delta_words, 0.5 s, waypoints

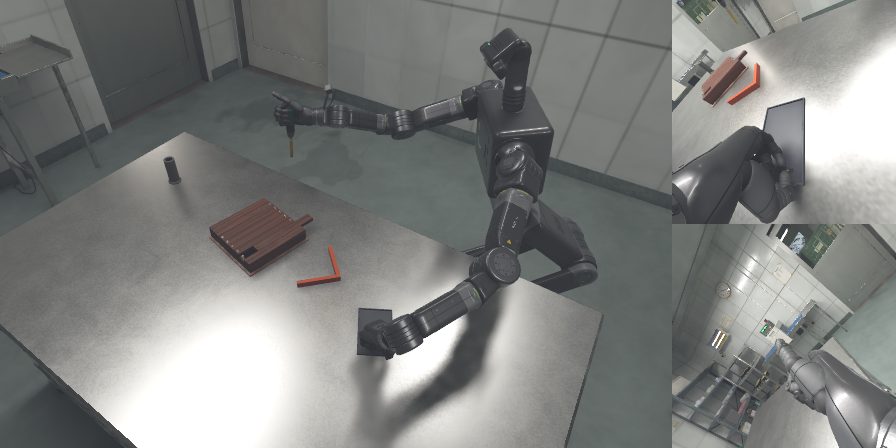R -207 766 1355, -80 -3 -59, -60 2 80, 0, tips 65 95 80, 22 42 69, 5 41 70, -12 39 69, -29 46 72. L 127 1055 648, 4 100 -8, 45 -9 -89, 0, tips 18 -36 107, 19 -58 108, 6 -43 74, -10 -40 66, -21 -39 59. Base. Camera 1059, 0 68 73, 100 -1 0

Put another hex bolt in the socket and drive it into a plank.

R up 1 tipaway 0t499500500i500501496m500501496r500500497l500500499 L down 4 tipaway 0t500500499i500500500m500500500r500500499l500500500 B500500500
